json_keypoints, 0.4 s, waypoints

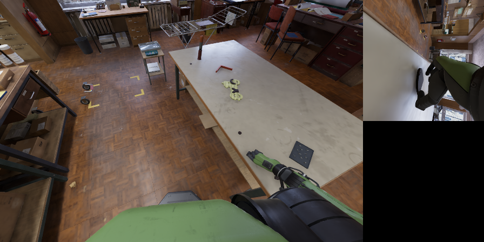R 346 -474 772, 70 -36 -62, 46 89 0, 31, tips 16 15 108, 16 79 109, 6 44 74, -10 40 66. Base. Head -5 54. Camera 123 -7 1469, 59 -5 -81, -9 -100 0
{"arm": {"points": [262.4, -431.0, 846.0, 334.6, -497.1, 772.0, 358.2, -451.6, 772.1], "thumb": [16.1, 15.1, 108.0], "index": [15.6, 79.1, 108.6], "middle": [5.8, 43.5, 73.7], "ring": [-10.0, 40.0, 65.8]}, "base": [0.0, 0.0, 0.000], "head": [-0.086, 0.941]}

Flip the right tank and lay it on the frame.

{"arm": {"points": [261.4, -427.7, 834.5, 332.2, -497.2, 762.2, 357.4, -452.3, 762.1], "thumb": [16.0, 14.9, 108.0], "index": [15.6, 79.3, 108.6], "middle": [5.7, 43.5, 73.8], "ring": [-10.0, 40.1, 65.2]}}
